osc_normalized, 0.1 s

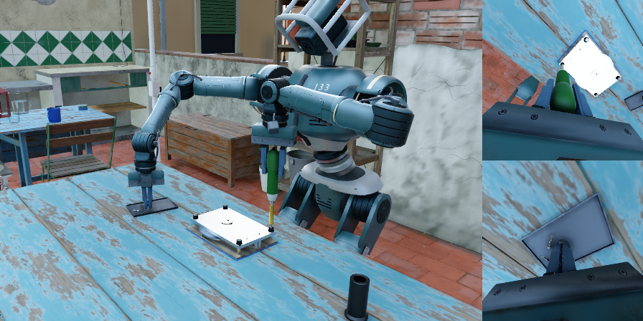R 503 -317 16, 0 0 -100, -88 47 0, 3. L 350 100 210, 1 0 -100, 49 -87 0, 34. Base. Camera 1112 856 567, -62 -72 -30, -76 65 1

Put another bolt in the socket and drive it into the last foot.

[0.000, 0.000, 0.000, 0.000, 0.000, 0.000, 1.00, 0.003, -0.001, -0.005, 0.000, 0.000, 0.000, 1.00, 0.000, 0.000, 0.000]
